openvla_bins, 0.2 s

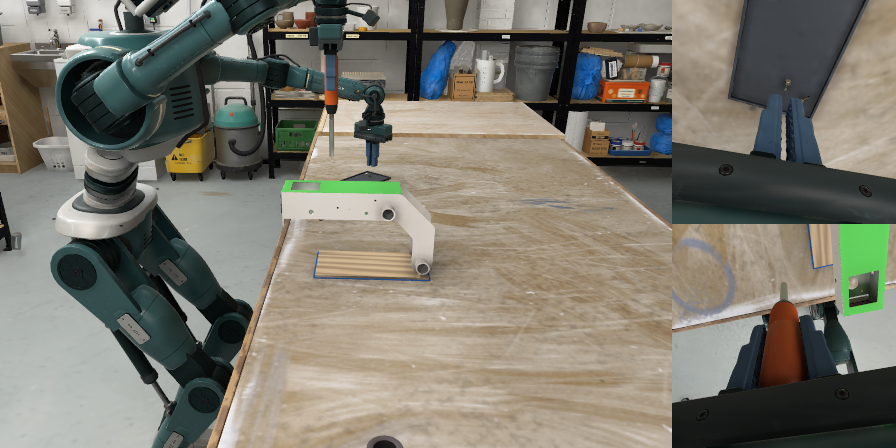R -9 -299 1212, 0 92 39, -4 39 -92, 29. L 112 -192 1764, 0 92 39, -80 -24 56, 6. Base. Camera 560, 0 -92 -39

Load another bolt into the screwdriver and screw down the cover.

128 128 128 128 128 128 1 129 136 134 128 128 128 19 128 128 128
